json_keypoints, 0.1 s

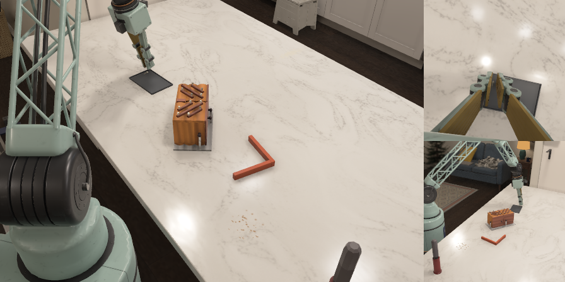R 869 168 50, 20 -13 -97, -47 -88 2, 11. Base. Camera -384 -426 822, 73 20 -65, 26 -97 0
{"arm": {"points": [845.1, 182.8, 166.3, 876.3, 181.2, 49.4, 861.7, 154.0, 50.0]}, "base": [0.0, 0.0, 0.000]}

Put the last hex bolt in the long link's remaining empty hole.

{"arm": {"points": [845.7, 180.1, 163.6, 877.1, 181.5, 46.8, 862.8, 154.1, 46.7]}, "base": [-0.1, -0.1, 0.000]}
